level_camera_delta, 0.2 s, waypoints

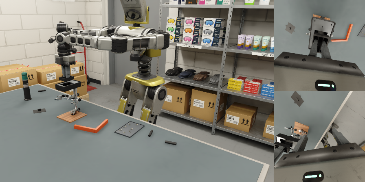R -436 320 1434, 2 100 -2, -3 2 100, 84. L -375 354 1230, 0 100 0, 82 -1 -57, 14. Base. Camera 595, 1 33 94, 100 -2 0

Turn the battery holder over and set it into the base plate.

R499501502502497502500 L499504500501498501494 B500500500
